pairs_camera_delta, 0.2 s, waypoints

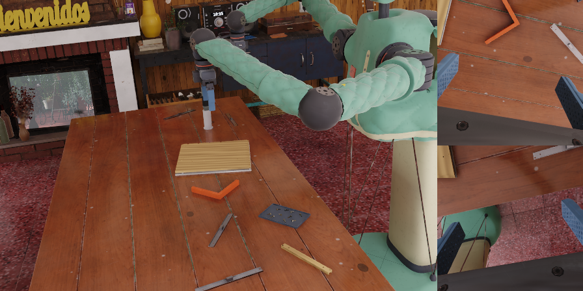R 96 -373 2314, 8 92 39, -19 -37 91, 110. L -34 -150 1709, 8 92 39, 19 37 -91, 110. Camera 1659, -8 -92 -39

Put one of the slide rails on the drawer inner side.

R: position x=+33 y=+11 z=+22 rotation rx=+0.2 ry=+0.0 rz=+0.0 | L: position x=+0 y=-1 z=+1 rotation rx=+0.0 ry=-0.1 rz=+0.0
